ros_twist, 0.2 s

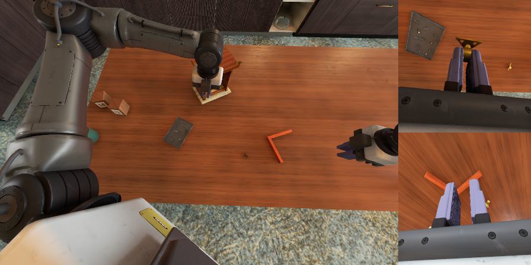R 560 -301 209, -1 0 -100, -96 -28 0, 17. L 497 202 208, 0 0 -100, 43 -90 0, 9. Base. Head 35 69. Camera 206 32 636, 30 21 -93, 57 -82 0

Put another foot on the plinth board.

right_twist: {linear: {x: 0.000, y: 0.000, z: 0.000}, angular: {x: 0.00, y: 0.00, z: 0.00}}
right_gripper: {position: 0.017}
left_twist: {linear: {x: 0.124, y: 0.140, z: 0.091}, angular: {x: -0.01, y: 0.02, z: -0.51}}
left_gripper: {position: 0.007}
cmd_vel: {linear: {x: 0.000, y: 0.000}, angular: {z: 0.00}}
head: {pan: 0.00, tilt: 0.00}
